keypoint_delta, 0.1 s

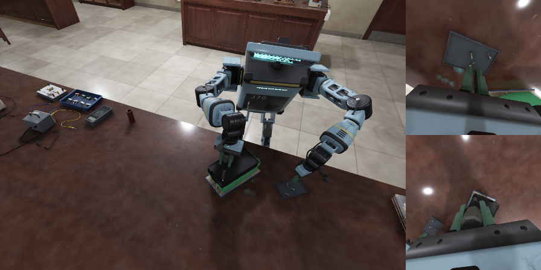R 109 733 543, -7 98 -20, -94 0 35, 29. L 497 925 581, -17 98 2, -88 -15 -44, 7. Base. Camera 1009, 1 72 70, 100 -1 0

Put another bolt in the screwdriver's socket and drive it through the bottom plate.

R500499500491499503510499496 L484505498529507487530501503 B500500500
